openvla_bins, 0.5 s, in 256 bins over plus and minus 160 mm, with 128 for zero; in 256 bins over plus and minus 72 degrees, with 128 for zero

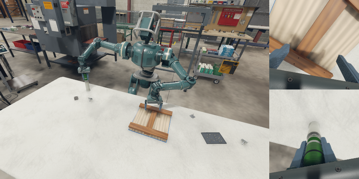R -501 -112 1345, -4 82 56, -99 6 -16, 31. L 149 158 1077, -4 83 56, -100 -1 -5, 110. Base. Camera 1595, 4 -82 -56

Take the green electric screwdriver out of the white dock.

128 118 122 128 128 128 0 128 128 128 128 128 128 255 128 128 128
